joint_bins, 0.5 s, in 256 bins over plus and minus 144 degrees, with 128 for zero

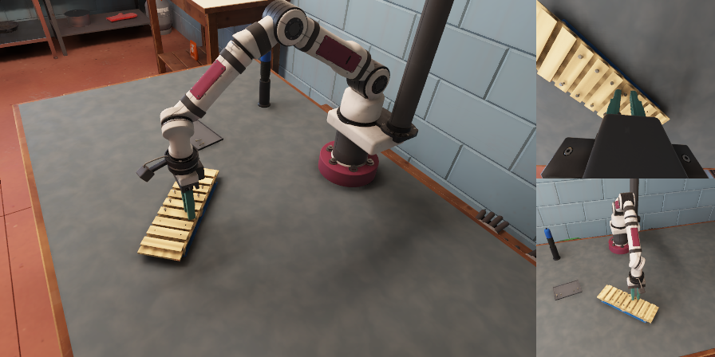R joints 2 52 79 -15 57 167, 485 -22 47, 0 0 -100, 7 100 0, 16. Camera 667 580 685, -42 -63 -66, -85 53 4

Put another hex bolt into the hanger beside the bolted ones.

131 124 131 128 129 124 51
